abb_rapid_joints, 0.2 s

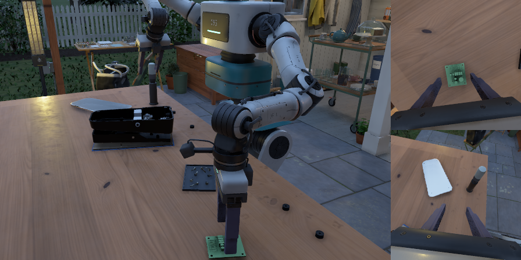R joints 126 32 -119 129 -75 95 -9, 332 -247 981, 4 -50 -87, -100 -7 0, 64. L joints 36 59 -16 57 56 -95 -41, 441 620 805, 0 0 -100, -35 -94 0, 90. Torso joints 346. Base. Camera 747 1113 1282, -39 -84 -38, -90 43 0
T_ROB_R: MoveAbsJ [125.9,32.2,-119.4,128.7,-75.0,95.4,-8.8], vmax, fine, tool0;
T_ROB_R: g_MoveTo 63.7;
T_ROB_L: MoveAbsJ [36.4,58.5,-16.0,57.1,56.0,-95.2,-40.8], vmax, fine, tool0;
T_ROB_L: g_MoveTo 90.0;
Set_torso [345.6];
Set_base [0.0,0.0,0.0];

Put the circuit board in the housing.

T_ROB_L: MoveAbsJ [36.4,58.1,-16.2,56.6,55.8,-94.7,-40.9], vmax, fine, tool0;
